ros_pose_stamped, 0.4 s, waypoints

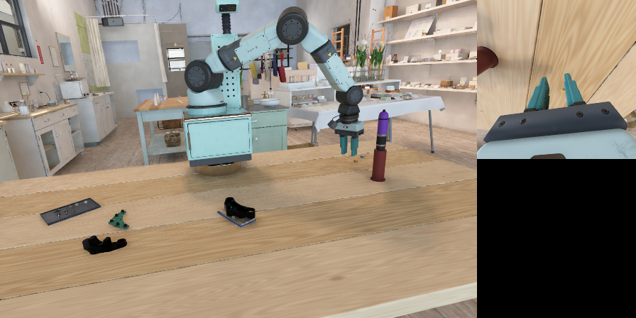R 165 500 63, -5 9 -99, -88 -47 0, 32. Camera 1149 -133 392, -94 18 -29, 20 98 -6
pose: {position: {x: 0.1651, y: 0.5000, z: 0.0632}, orientation: {x: -0.856, y: 0.514, z: 0.044, w: 0.027}}
gripper: {position: 0.0317}

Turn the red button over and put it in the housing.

pose: {position: {x: 0.1329, y: 0.5516, z: 0.0452}, orientation: {x: -0.856, y: 0.514, z: 0.049, w: 0.032}}
